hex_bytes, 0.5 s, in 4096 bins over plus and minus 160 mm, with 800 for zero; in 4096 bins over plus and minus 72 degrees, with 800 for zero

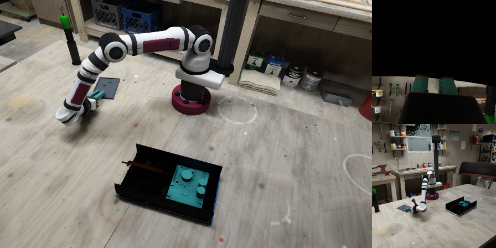R -317 655 789, 14 34 93, -99 -1 15, 13. Camera 1432, 6 72 69, 100 -8 0

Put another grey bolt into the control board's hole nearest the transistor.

8007FF804809800803FF6
